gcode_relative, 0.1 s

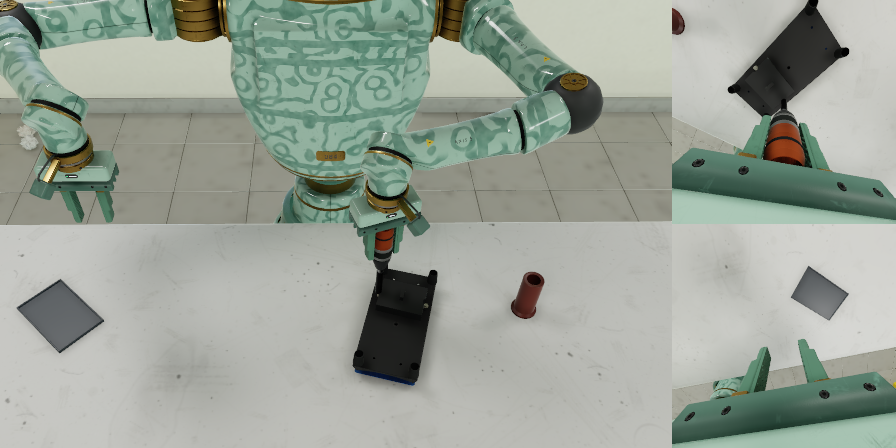R 399 -401 1004, 0 0 -100, 0 -100 0, 40. L 413 88 928, 0 1 -100, 33 -94 -1, 37. Base. Camera 1160 -12 1772, -69 2 -72, 1 100 1

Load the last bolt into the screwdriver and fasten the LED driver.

T2 G91 G1 X1.2 Y0.6 Z-0.3 A0.0 B0.0 C0.0 S0.0
